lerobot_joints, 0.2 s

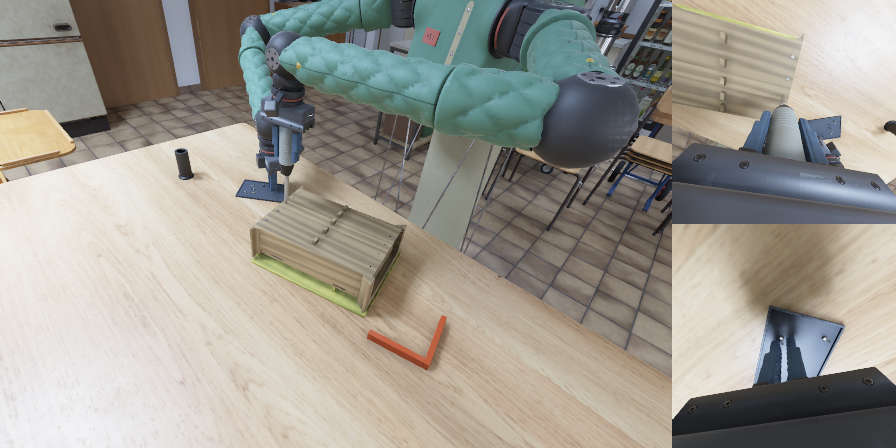R joints 70 42 -98 113 -113 76 -95, 641 -125 15, -1 0 -100, 19 98 0, 9. L joints 87 39 -92 113 85 -87 -78, 700 87 244, 2 0 -100, 47 -88 1, 37. Torso joints 722. Base. Camera 1028 725 621, -48 -61 -63, -83 55 9
{"right_j1.pos": 70.1, "right_j2.pos": 42.1, "right_j3.pos": -98.3, "right_j4.pos": 112.6, "right_j5.pos": -112.8, "right_j6.pos": 76.4, "right_j7.pos": -94.6, "right_grip.pos": 8, "left_j1.pos": 86.8, "left_j2.pos": 39.2, "left_j3.pos": -92.0, "left_j4.pos": 113.2, "left_j5.pos": 84.6, "left_j6.pos": -87.2, "left_j7.pos": -77.7, "left_grip.pos": 34, "t1.pos": 721.9, "forward.pos": 0.0, "left.pos": 0.0, "turn_left.pos": 0.0}

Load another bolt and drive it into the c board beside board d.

{"right_j1.pos": 70.0, "right_j2.pos": 42.3, "right_j3.pos": -98.2, "right_j4.pos": 112.8, "right_j5.pos": -113.4, "right_j6.pos": 75.9, "right_j7.pos": -94.4, "right_grip.pos": 0, "left_j1.pos": 86.7, "left_j2.pos": 39.2, "left_j3.pos": -92.1, "left_j4.pos": 113.4, "left_j5.pos": 84.5, "left_j6.pos": -87.2, "left_j7.pos": -77.4, "left_grip.pos": 24, "t1.pos": 721.9, "forward.pos": 0.0, "left.pos": 0.0, "turn_left.pos": 0.0}
